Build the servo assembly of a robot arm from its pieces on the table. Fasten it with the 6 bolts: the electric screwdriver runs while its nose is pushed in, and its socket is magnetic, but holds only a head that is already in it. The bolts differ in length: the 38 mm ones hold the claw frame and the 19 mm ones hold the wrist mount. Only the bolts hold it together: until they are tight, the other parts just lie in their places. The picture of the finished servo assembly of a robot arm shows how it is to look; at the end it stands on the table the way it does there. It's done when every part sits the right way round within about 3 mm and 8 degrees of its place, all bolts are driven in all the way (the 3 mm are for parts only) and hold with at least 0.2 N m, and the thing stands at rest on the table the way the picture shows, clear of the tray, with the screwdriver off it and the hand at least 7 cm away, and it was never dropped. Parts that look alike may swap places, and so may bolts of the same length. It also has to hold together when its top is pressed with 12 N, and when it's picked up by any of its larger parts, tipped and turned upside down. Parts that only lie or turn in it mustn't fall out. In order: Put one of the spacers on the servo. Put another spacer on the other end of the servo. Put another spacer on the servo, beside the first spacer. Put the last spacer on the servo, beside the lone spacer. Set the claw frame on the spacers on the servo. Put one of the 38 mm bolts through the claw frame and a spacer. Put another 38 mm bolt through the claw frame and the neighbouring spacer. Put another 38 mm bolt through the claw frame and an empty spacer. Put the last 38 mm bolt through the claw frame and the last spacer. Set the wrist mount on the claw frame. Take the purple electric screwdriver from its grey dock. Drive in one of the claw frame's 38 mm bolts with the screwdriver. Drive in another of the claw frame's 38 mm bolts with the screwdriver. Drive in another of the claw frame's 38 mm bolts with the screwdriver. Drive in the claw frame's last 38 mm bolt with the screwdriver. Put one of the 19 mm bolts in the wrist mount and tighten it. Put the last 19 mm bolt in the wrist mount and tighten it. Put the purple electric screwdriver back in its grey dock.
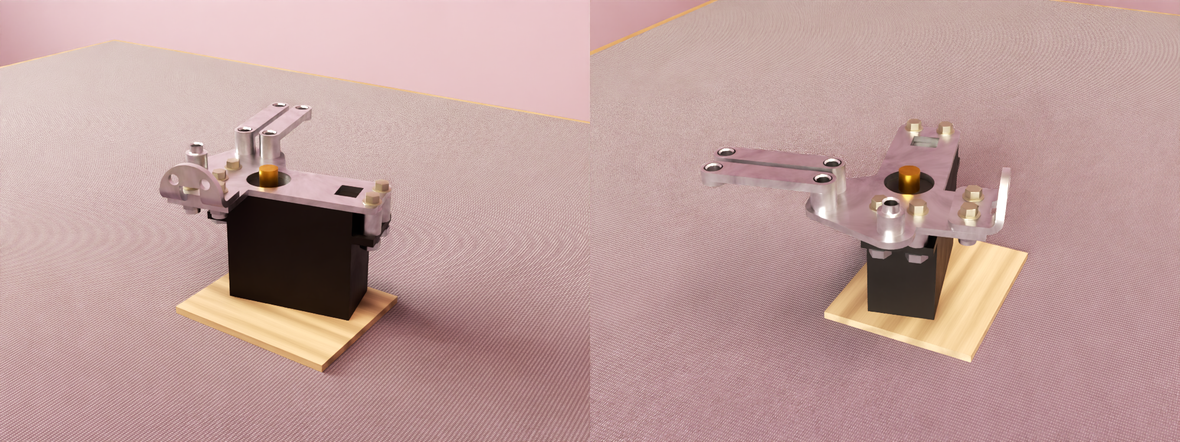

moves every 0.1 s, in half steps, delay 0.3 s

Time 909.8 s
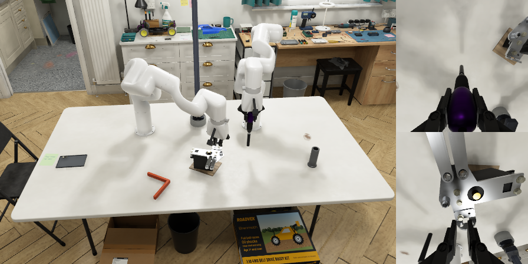C535 R519751590503597524410492543019e424672623 L561732610500600500400500495035e588658714

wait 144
R492492496500504500505 L496488496
R480474493498514498500 L488472492
R457460484498524496512 L470454487
R437454476498528496500e447462542 L449446482
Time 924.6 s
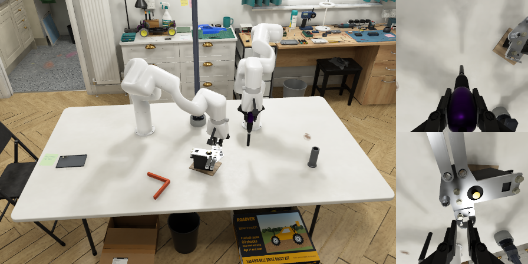C535 R518750590503597524410492544019e423671624 L561731610500600501400500495035e588657713

R417462467498530496529 L433444474498500500500
R411472465500528496500 L429450467
R407484465502526496540e458470552 L421458461
R405492463502526498540 L414466459
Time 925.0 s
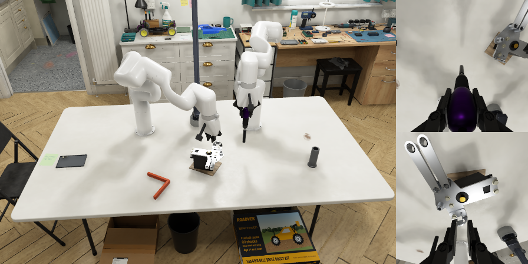C535 R506742585510597520421496561019e413663633 L551721606500600500400500495035e586655708

R405496463500526498540e470480547 L413478463498500502500
R403498461500526496535 L415488465
R403508461502528494530 L429502475
R409518463504530494500 L447514482498502500500
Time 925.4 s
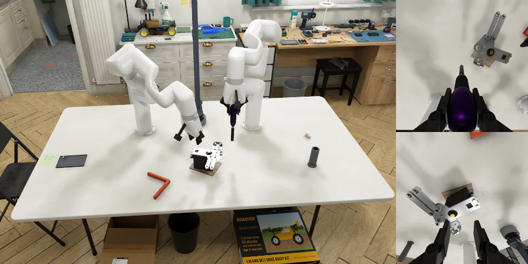C535 R483739577517597517436498577055e406657645 L531713597499600499400499494035e581651695

R423528471504530494500 L472516489
R441536480502528496500e484498511 L490510494
R470530493502518498500
R486516499500508498500 L502498500
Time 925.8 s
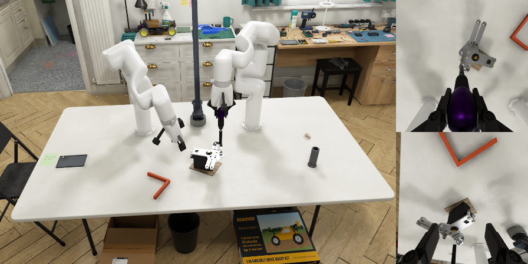C535 R465744570525596514454499589080e402655651 L521716593499600498400499495035e577650687

hold
R502500502500500500500
hold
hold
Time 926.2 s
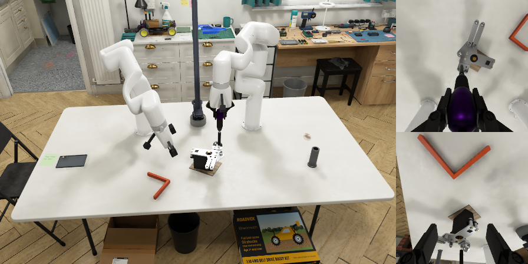C535 R462747569527595513459499591080e400655652 L521716593499600498400499495035e577650687

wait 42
L500500500
L500504500
L500506502
L498506502
